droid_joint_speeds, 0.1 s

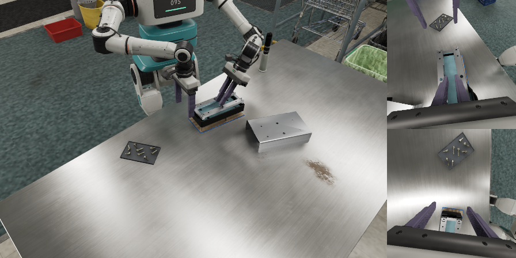R joints 91 27 -92 83 -89 88 -39, 519 -129 913, 0 0 -100, -100 -8 0, 96. L joints 45 29 -42 95 72 -86 -41, 492 61 859, 5 -53 -85, -100 -8 -1, 20. Torso joints 351. Base. Camera 1407 -530 1745, -64 32 -70, 44 90 1

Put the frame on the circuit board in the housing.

[0.00, 0.00, 0.00, 0.00, 0.00, 0.00, 0.00, 0.25, -0.01, -0.01, 0.00, -0.07, 0.03, 0.01, -0.06, 0.76, 0.000, 0.000, 0.000, 0.00]
